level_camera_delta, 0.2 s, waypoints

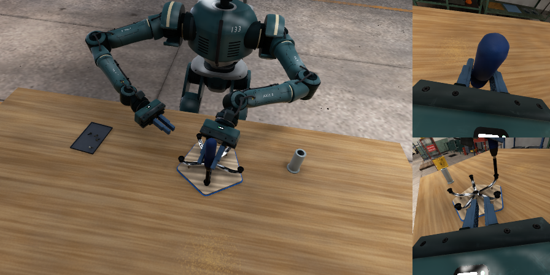R -88 695 686, 78 22 -59, -60 0 -80, 13. L 43 626 487, -38 47 -80, -90 0 43, 31. Base. Camera 808, 5 73 68, 100 -6 0

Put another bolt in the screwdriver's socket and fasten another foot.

R488492502500498510500 L500503499500500500469 B500500500
